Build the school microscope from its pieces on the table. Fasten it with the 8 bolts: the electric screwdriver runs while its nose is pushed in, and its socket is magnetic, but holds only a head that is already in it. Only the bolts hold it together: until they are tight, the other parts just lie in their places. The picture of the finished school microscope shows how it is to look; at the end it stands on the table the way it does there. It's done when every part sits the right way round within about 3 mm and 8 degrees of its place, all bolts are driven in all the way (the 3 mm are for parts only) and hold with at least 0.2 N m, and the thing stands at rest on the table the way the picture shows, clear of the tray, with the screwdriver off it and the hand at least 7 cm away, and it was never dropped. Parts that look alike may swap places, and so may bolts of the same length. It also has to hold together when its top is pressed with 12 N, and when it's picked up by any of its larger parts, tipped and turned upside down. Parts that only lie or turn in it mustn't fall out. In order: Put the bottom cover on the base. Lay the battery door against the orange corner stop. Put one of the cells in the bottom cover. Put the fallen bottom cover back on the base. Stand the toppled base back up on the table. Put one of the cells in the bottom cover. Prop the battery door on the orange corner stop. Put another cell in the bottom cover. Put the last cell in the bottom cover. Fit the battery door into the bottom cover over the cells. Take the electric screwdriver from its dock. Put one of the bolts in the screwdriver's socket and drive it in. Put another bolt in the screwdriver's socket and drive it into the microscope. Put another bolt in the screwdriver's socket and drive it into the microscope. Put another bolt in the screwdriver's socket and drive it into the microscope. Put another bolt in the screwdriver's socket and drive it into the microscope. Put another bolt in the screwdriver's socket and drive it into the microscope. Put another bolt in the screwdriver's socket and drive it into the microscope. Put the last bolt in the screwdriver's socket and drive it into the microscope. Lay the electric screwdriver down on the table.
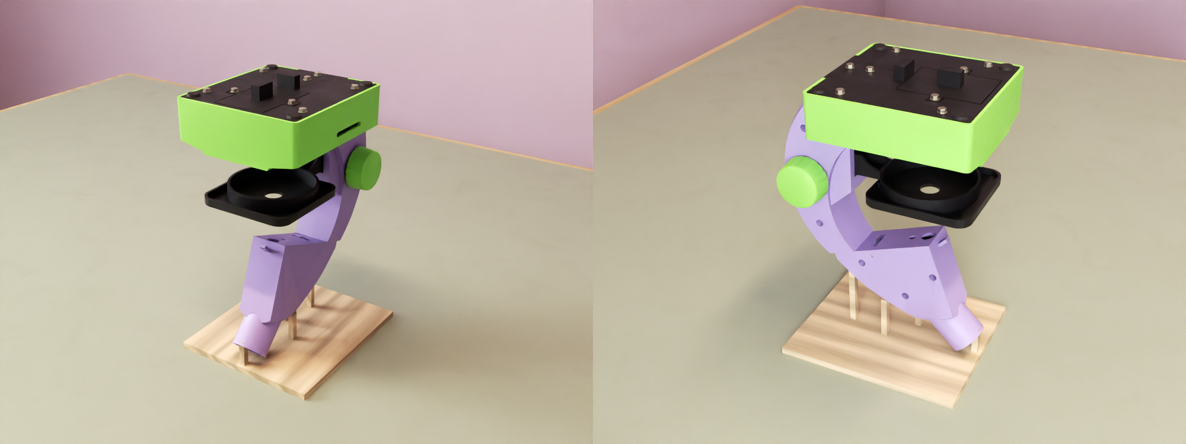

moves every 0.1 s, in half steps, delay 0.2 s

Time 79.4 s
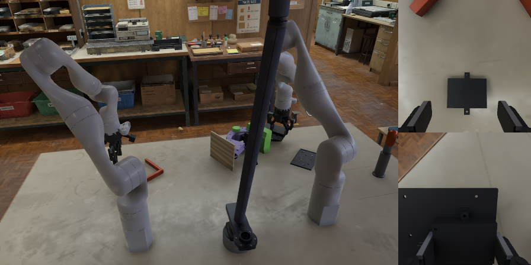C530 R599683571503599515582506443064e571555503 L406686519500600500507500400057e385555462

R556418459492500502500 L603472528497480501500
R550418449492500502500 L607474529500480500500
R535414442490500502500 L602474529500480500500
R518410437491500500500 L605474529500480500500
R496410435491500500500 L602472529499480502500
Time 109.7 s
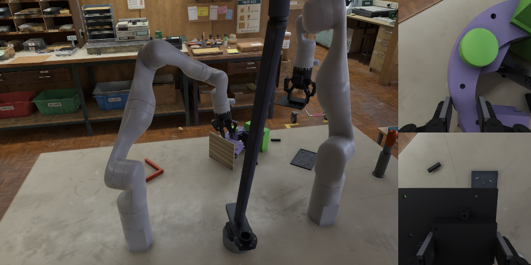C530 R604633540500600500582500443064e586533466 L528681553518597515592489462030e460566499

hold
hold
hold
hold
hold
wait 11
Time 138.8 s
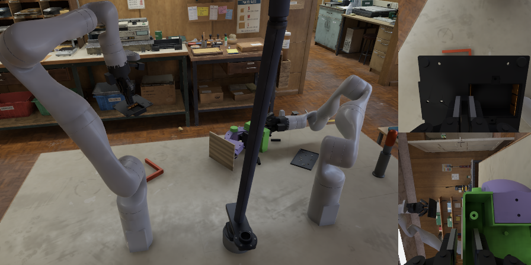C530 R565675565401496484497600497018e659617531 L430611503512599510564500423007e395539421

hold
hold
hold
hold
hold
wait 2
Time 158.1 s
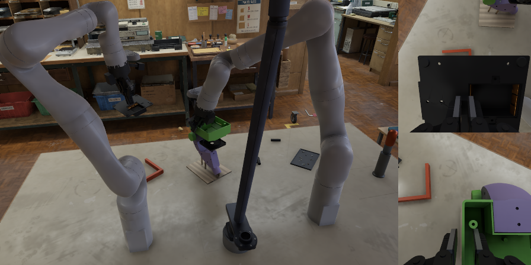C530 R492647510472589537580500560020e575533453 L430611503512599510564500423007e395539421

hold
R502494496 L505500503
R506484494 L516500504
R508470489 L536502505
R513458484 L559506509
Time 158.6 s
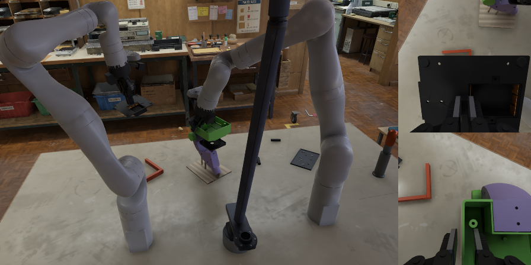C530 R493645509472588537580500560018e577533453 L432611504512599510564500423007e396539422

R516444479 L581508514500502500500
R522436475 L593510517
R528438481499496497500 L590510518
R540454497499486493500 L576508515501502498500
R549470510498478490500 L561506512
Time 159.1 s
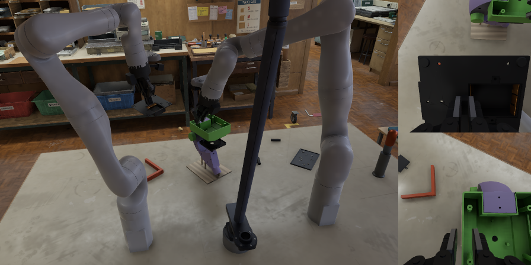C530 R498630504472588537579500562018e589530449 L453613507511599510564500423007e407535430

R549476515498476490500e539496503 L556504514
R548482516498478490500 L554504513503502499500
R547490518498478490500 L549504510
R548496521498478490500 L546504507
R547498523498478490500 L545504508
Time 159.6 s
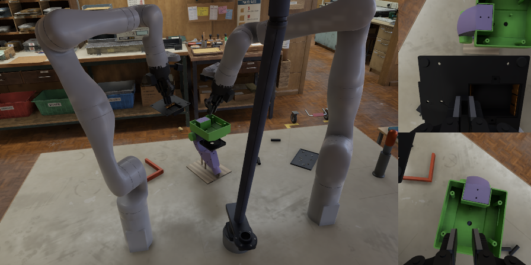C530 R511624507472591531564494577018e599529447 L468615511512599510562500422007e413534438

R547502523498476490500 L545504508500502500500
R546514520498476490500e511500506 L548504507
R544524519498476492500 L551504507
R546530520498474492500 L551506507
R548532521498474492500 L553506508
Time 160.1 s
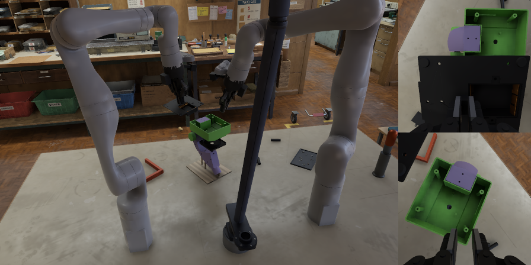C530 R523626513474594524545490589018e603529447 L481616513512599510562500421007e418535447

R545534517498474492500e502500517 L552508509500502500500e517510545
R547538518498474492500 L553508510
R547540518498472492512 L552508512
R547544518497472494500e504502531 L547516509501502498500
R545548517497470494500 L533528506
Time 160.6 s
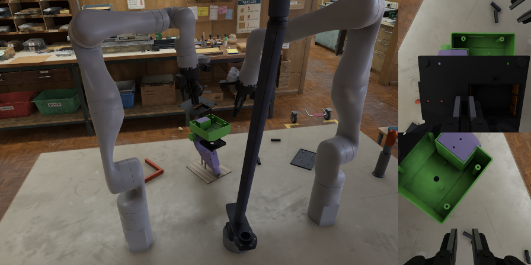C530 R535636518476596515521489597018e603529451 L495618515512599509561500421007e424538459

R546556515497470494500e510506550 L523536503
R545564517497466494500e517510566 L517536502
R549576519497458494500e527518587 L509532500500502500500
R551588518495454493500e534526602 L503522499
R553592519494452494500 L500510500
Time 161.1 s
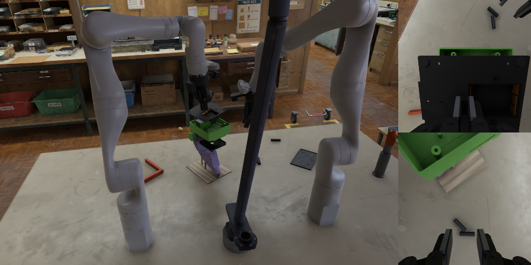C530 R548652523479598505488492599030e607531467 L501627516512599509560500420007e427540465

R551594518495452497500
R543594516495454497500
R532588512495456497500 L500498500
R520582509496460500500
R512568504496468500500
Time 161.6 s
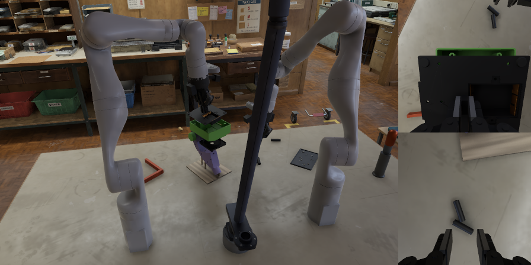C530 R560677527483598491446499584030e614543496 L501628516512599509560500420007e426540465

R504550502498478499500
R499528502500488500500
R501512498
R500502500
hold
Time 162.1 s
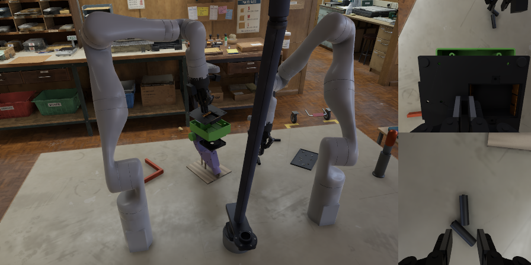C530 R561689527484598485432500573030e616552508 L501628516512599509560500420007e426540465

hold
hold
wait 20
R497506494505498496500 L504506500499500506500
R490514485509496491495 L511512501494500515500
R483522482515494485500 L512520502491500522500
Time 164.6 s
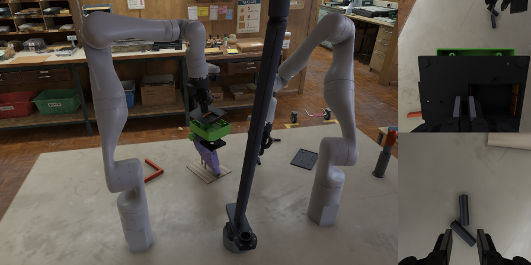C530 R561689527486598487432500573030e614551507 L502629516511599509560501420007e427540466

R481528481520494479500 L512526502490498524500
R478530482519492481500 L513530500493500521500
R484528487 L509528500495500513500
R493526492505498496500 L502526501
R496522495 L499518502
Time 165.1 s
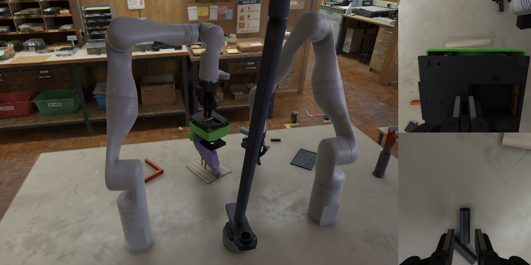C530 R557697523499600499428500569025e592549504 L505635516493600501560505420007e441546479

R496516498500500500482 L500510500
L503502499
R500502500 L504500500501500498500
L503500499500500496500
L500502500500500496500
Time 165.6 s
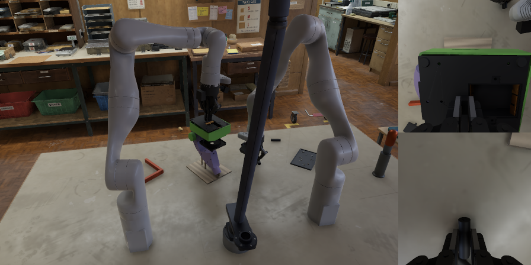C530 R556700522500600499428500569013e589551506 L505638517494600501560505420007e441547479

L500504500498500495500
L500506500498500495500
L498506499499500493500
L500504500
L500504500499500497500
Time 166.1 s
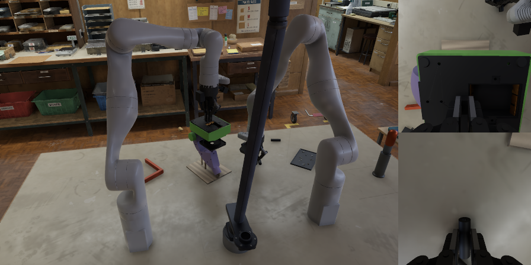C530 R556700522500600499428500569013e589551506 L505639516499600501560501420007e438547479

hold
hold
L500502500
hold
hold
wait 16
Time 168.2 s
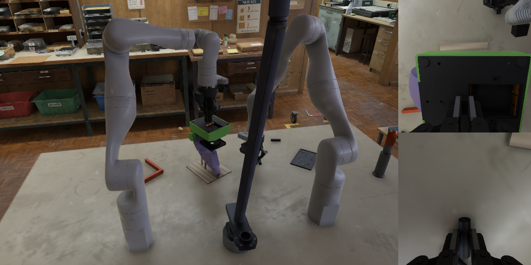C530 R556700522500600499428500569013e589551506 L505640517500600500560500420007e437547479

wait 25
R500498500 L500502500500500500514
R500488500 L500502500500500500511
R500474500 L500500500
R503450499 Le499506506
R504428500500502500500 L500498500
R506408501500516500500 L500488500
R511398501498530499500 L497472501
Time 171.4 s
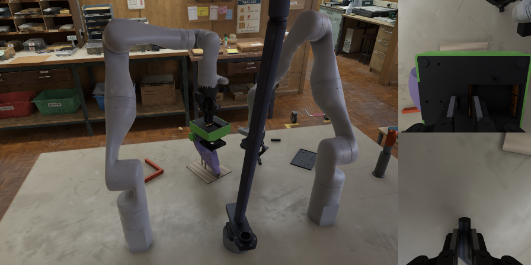C530 R557690522500600500428500570013e595545498 L505640517500600500560500420018e436547479

R513394505498536499500 L483454502500502500500
R516394504498538499500 L460450503500506500500
R516394504498538499500 L427472502500510500500
R517394502498538499500 L402502500499514502500e433488464
R519396503498538499500 L390518498499516502500
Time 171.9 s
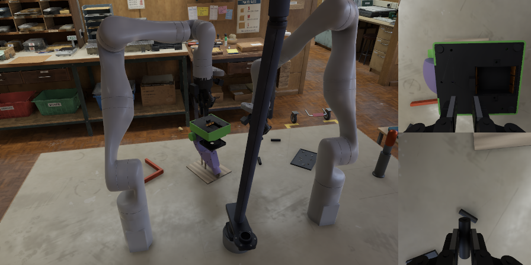C530 R560662523500600501454499589013e603534477 L496630517500600501556501417018e431543473

R519396503498540499500 L391522501498516499500
R512396499497544501500 L390526503498514499500e430500465
R498398495497546501500 L392532504499514502500
R481414492498546499500 L400536501500514500500
R464430490498546499500e480498487 L406538498498514499500e440512477
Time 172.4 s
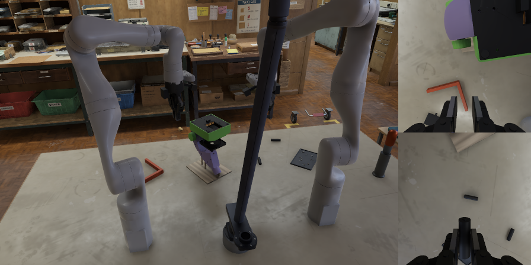C530 R563633522499600500491500600013e606530460 L467637517500600501544501410018e412542463

R449450489498542499500 L414538500500512500500
R437468487501538498500e470502505 L423534500499512502500
R432482484498536499500 L428532500499510502540
R425490483500534500500e460504511 L424538503500510500540
R419498482500532500500e452506509 L419544502500512500540e444526491
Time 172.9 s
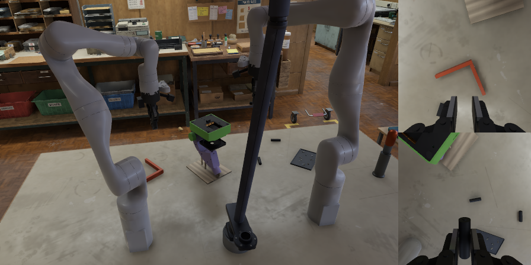C530 R549621519500600500529500596013e599530459 L444646517500600500533500406020e398546457

R414504479500532500500e445508509 L416548501500512500540
R409506479500534500500e438510506 L414552500500514500521
R403510478500536500500e428514503 L410556500500514500500
R401514477500536500500e422516497 L409562501502514501500
R410524477502536501500e427518493 L411566501501516503500
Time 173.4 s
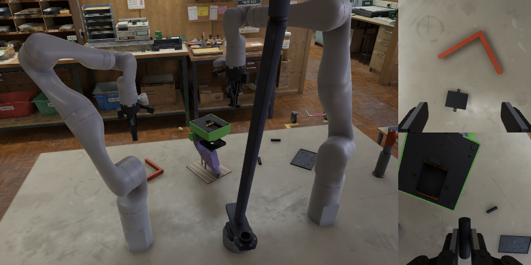C530 R526622514500600500558500581013e583532462 L421660518501600499521499402082e382555455

R434544483502536501500 L416568501499516502500
R460552490502530501500 L429568501500514500500
R484544496499520502500 L453572500502512501500
R496526498499512502500 L478568499502510501500
R502512501 L493550501501508503500e482530517
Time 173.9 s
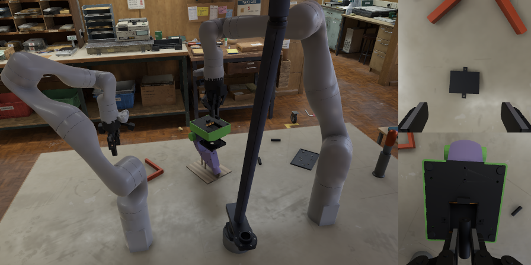C530 R510632510500600500579500562013e570536461 L401679518501600499507499400082e368567454

L498532499
L502514501500502500500
hold
hold
hold
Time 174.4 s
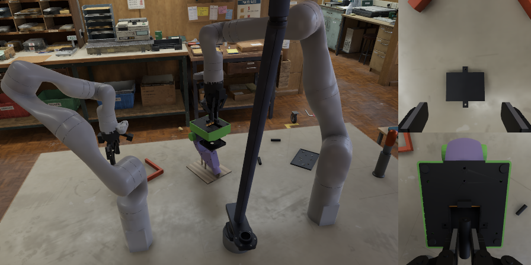C530 R510633510500600500580500560013e570536461 L400687518500600499503499400082e365572457

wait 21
L500500500500500500496
R499508502 L500508500
R499518502 L500520500
R500526500 L501536498502500501500
R500528500 L500546500
R499524502 L500546500503500499500
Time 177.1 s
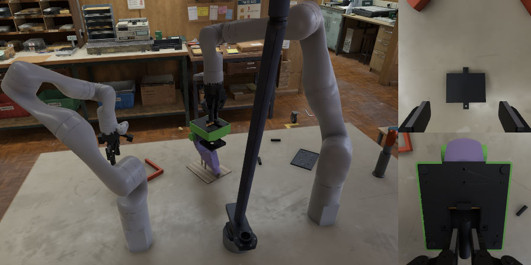C530 R510636510500600500580500560013e569537462 L400690518500600499503499400078e364574459

R500518500 L498540499
R500510500 L499530497
R500510500 L501520498
L500512500
hold
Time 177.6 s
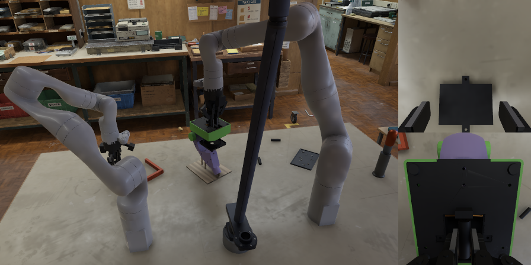C530 R510641510500600500580500560013e568537463 L400700517500600500503500400078e363578462

hold
L500498500500500500476
hold
hold
hold
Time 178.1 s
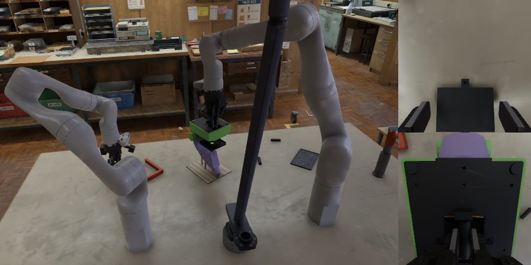C530 R510642510500600500580500560013e568537463 L400701517500600500503500400067e363579462

R500500500500500500515
R500500500500500500504
hold
hold
hold
hold
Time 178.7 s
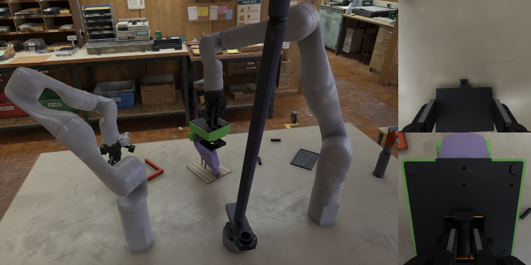C530 R510642510500600500580500560017e568537463 L400701517500600501503501400063e363579462

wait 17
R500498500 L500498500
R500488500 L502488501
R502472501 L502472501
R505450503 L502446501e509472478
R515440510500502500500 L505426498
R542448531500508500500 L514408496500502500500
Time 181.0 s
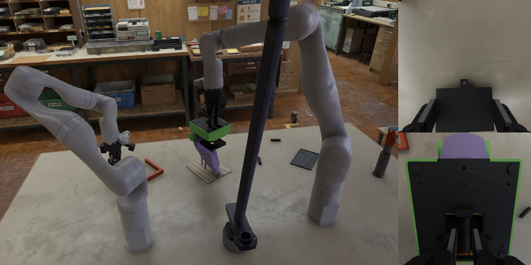C530 R511637510500600500580500560017e570536462 L400697517500600501503501400063e364575459

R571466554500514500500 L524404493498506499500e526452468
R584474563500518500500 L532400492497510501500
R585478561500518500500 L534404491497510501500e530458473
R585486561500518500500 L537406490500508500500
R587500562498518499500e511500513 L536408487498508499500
